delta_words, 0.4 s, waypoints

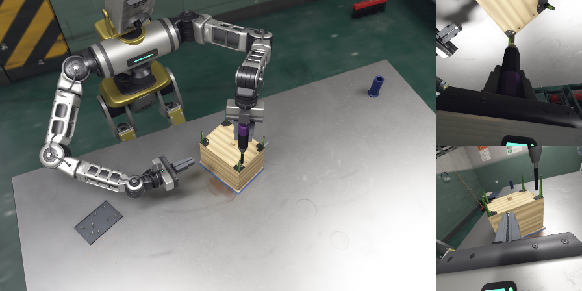R -108 1218 775, 85 8 52, 52 0 -85, 2. L 69 1058 765, -3 95 -30, 99 -1 -12, 34. Base. Camera 2148, -1 82 57, 100 1 0

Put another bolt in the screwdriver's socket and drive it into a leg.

R away 1 close 2 L left 57 up 30 away 1 tipaway 0 close 10 B500500500
